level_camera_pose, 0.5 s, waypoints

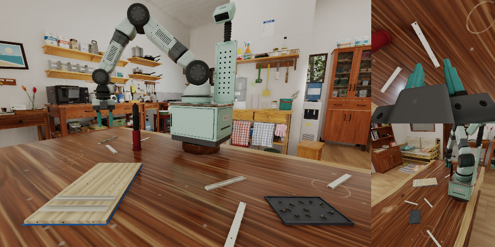R -393 138 808, 1 100 0, -92 1 -40, 38. Camera 270, 0 16 99, 100 -1 0
R402535452501600500408501460038

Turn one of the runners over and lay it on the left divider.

R393558469500600500423500436038
